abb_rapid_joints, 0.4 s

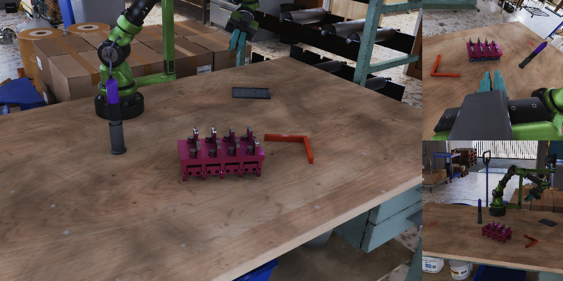R joints -48 33 35 88 -121 147 51, 266 292 254, 57 -67 -47, -54 -74 41, 10. Camera 1270 -463 631, -72 49 -49, 55 84 2
MoveAbsJ [-47.6,32.8,34.8,88.4,-120.5,147.0,50.6], vmax, fine, tool0;
g_MoveTo 10.1;

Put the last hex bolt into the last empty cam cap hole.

MoveAbsJ [-54.3,43.5,39.9,82.8,-122.9,142.6,64.9], vmax, fine, tool0;
